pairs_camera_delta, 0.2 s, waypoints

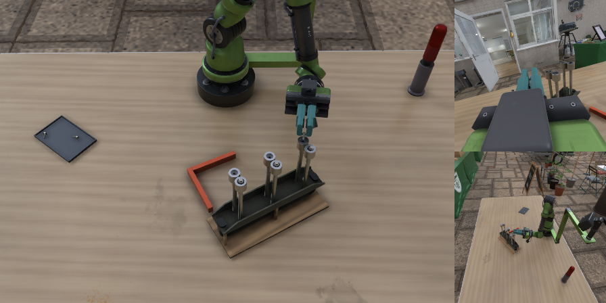R 160 -50 966, -19 64 -74, -98 -11 16, 8. Camera 956, -2 -63 -78

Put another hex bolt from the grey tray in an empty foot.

position x=+1 y=+2 z=+4 grip=-8
